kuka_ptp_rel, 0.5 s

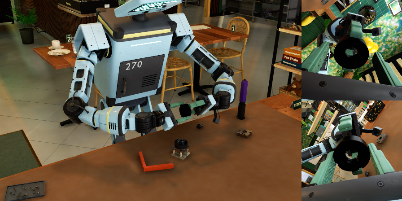R joints 60 33 -56 91 140 -45 -47, 481 -7 223, 0 100 0, 75 0 -66, 59. L joints 63 35 -60 91 145 -44 40, 482 10 223, 0 -100 0, 66 0 75, 80. Torso joints 465. Camera 1559 -826 870, -78 47 -40, 52 86 -1

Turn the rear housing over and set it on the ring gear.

R: PTP_REL {A1 2.23, A2 5.10, A3 -1.53, A4 1.97, A5 -3.59, A6 -1.49, A7 2.80}
R: GRIP(49.4)
L: PTP_REL {A1 1.79, A2 4.50, A3 2.66, A4 5.57, A5 -3.46, A6 -0.34, A7 7.82}
